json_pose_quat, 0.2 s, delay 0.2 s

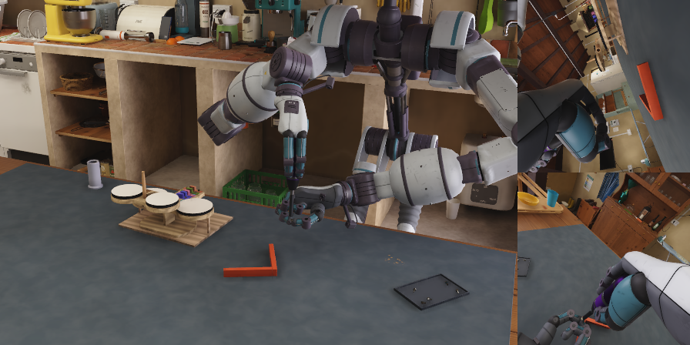R 769 -40 1029, 3 1 -100, 94 34 3, 25, tips 23 35 153, 33 79 155, 9 82 153. L 775 -43 887, 99 1 -13, -4 98 -20, 0, tips 25 -50 133, 28 -66 135, 9 -55 82. Base. Camera 2017 472 1547, -84 -41 -37, -44 90 0
{"right": {"position": [0.769, -0.040, 1.029], "rotation": [0.008, 0.574, 0.819, 0.013], "gripper": 0.025, "thumb": [0.023, 0.035, 0.153], "index": [0.033, 0.079, 0.155], "middle": [0.009, 0.082, 0.153]}, "left": {"position": [0.775, -0.043, 0.887], "rotation": [0.655, -0.081, 0.749, -0.065], "gripper": 0.000, "thumb": [0.025, -0.050, 0.133], "index": [0.028, -0.066, 0.135], "middle": [0.009, -0.055, 0.082]}, "base": [0.000, 0.000, 0.000]}

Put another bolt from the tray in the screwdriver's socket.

{"right": {"position": [0.769, -0.038, 1.017], "rotation": [0.009, 0.574, 0.819, 0.013], "gripper": 0.010, "thumb": [0.023, 0.060, 0.145], "index": [0.031, 0.070, 0.151], "middle": [0.008, 0.066, 0.147]}, "left": {"position": [0.775, -0.043, 0.888], "thumb": [0.026, -0.053, 0.132], "index": [0.028, -0.063, 0.134]}}
